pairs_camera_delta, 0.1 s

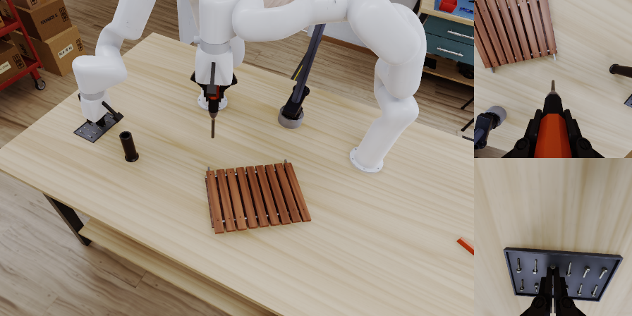R -517 -142 1164, -20 53 82, -42 71 -56, 2. L -68 -192 905, -7 62 78, -100 -6 -4, 31. Camera 887, 8 -62 -78

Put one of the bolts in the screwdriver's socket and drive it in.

R: position x=+1 y=-1 z=+1 rotation rx=+0.3 ry=+0.0 rz=-0.1 grip=-1 | L: position x=-1 y=-1 z=-2 rotation rx=+0.0 ry=-0.1 rz=+0.0 grip=-31
